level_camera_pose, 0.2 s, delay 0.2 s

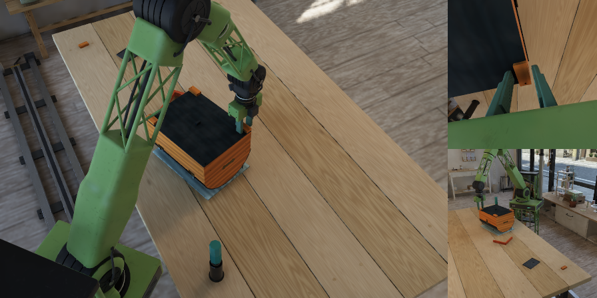R 61 1172 1052, 0 100 0, 71 0 70, 35. Base. Camera 1368, -1 77 63, 100 1 0
R515793513500600500571500570035 B500500500

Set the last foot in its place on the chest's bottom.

R515791513
